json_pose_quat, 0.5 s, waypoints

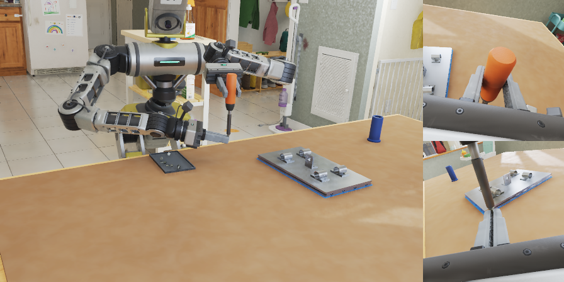R 527 64 835, 34 92 -17, 94 -35 0, 3. L 537 72 983, 92 -7 -39, -7 -100 0, 30. Base. Camera 1709 -435 1285, -88 34 -34, 34 94 4
{"right": {"position": [0.527, 0.064, 0.835], "rotation": [0.368, -0.627, -0.438, -0.529], "gripper": 0.003}, "left": {"position": [0.537, 0.072, 0.983], "rotation": [0.019, 0.834, -0.032, 0.551], "gripper": 0.030}, "base": [0.000, 0.000, 0.000]}

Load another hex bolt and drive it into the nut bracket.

{"right": {"position": [0.528, 0.064, 0.838], "rotation": [0.401, -0.597, -0.476, -0.506], "gripper": 0.000}, "left": {"rotation": [0.020, 0.835, -0.032, 0.550], "gripper": 0.020}}
